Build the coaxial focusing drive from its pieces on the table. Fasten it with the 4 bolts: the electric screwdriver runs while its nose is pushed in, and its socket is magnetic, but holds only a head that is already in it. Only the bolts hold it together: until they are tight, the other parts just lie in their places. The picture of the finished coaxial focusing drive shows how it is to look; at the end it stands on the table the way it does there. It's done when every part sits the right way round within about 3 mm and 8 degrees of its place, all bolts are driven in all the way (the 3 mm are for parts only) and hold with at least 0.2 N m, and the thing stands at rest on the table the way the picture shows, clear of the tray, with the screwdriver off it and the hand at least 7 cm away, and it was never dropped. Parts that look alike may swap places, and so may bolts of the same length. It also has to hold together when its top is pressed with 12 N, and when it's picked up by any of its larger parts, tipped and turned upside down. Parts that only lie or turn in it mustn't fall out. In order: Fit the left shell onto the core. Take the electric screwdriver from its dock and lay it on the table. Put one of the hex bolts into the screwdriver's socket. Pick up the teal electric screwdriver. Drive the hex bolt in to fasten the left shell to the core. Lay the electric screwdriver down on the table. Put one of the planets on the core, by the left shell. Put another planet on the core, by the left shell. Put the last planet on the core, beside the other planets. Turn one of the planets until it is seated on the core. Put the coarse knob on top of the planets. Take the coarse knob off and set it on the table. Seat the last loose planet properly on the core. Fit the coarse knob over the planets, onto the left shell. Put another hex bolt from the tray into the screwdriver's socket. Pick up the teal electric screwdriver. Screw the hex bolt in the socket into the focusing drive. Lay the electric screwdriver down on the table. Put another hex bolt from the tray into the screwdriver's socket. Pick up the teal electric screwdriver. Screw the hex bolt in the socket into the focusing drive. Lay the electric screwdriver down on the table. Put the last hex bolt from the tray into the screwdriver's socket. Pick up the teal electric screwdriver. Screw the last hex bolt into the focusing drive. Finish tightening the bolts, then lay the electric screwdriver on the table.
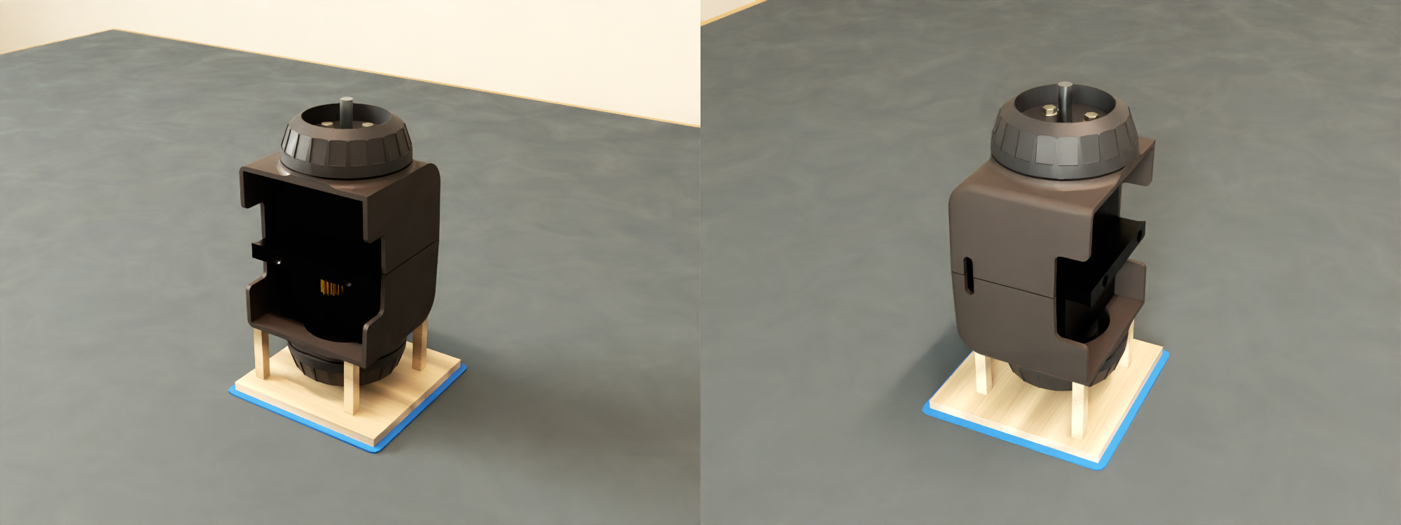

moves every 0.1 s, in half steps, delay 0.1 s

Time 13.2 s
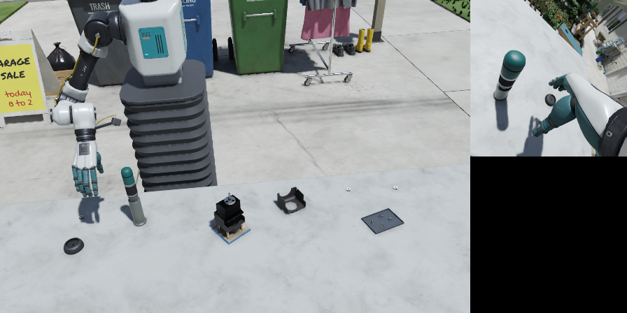C535 R380704509500600500507500400096t515488623i521606624m504606625r487607622l472604602e336677597

R503498500
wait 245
R503494497497500500500
R507488490493498498500
R514480479487498495500
R521472467479496492500
R526462457471494489500
R529452454465492489500
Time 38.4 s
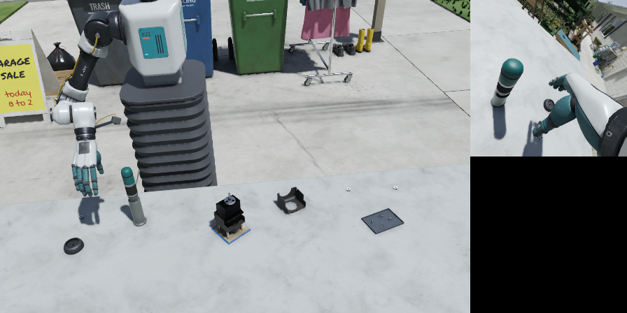C535 R382701505503600492508492401096t515488623i521606624m504606625r487607622l472604602e336677596

R532446455462492486500
R531442457462494486500
R529442460462494486500
R527438464462494486500
R525436468462492486500
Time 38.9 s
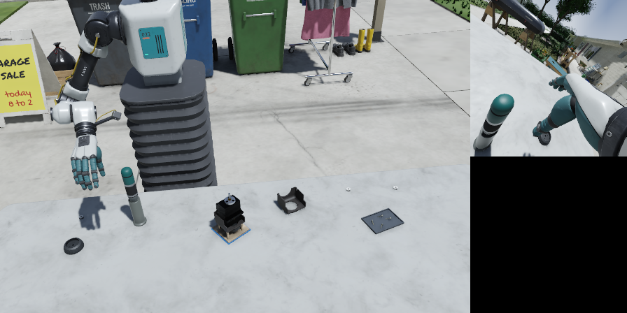C535 R389689493515592464511463408096t515488623i521606624m504606625r487607622l472604602e337678596

R527432473462492486500
R525430477461492487500
R525430480462494486500
R523430484462494486500
R522428488461494484500
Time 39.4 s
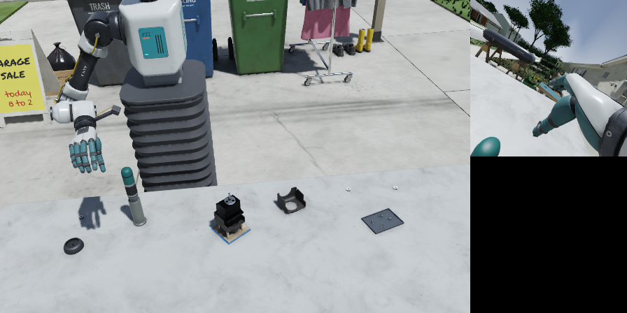C535 R394674487526577442511437423096t515488623i521606624m504606625r487607622l472604602e336678596

R517430492462492486500
R514436498467494487500
R511446500472494490500
R510460502479496492500
R507474499487498495500
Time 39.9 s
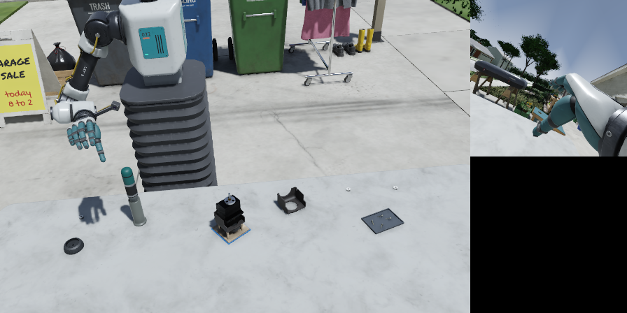C535 R399656484538551423506416447096t515488623i521606624m504606625r487607622l472604602e337678595

hold
R504494499
hold
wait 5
R506496500
R507494502502498496500
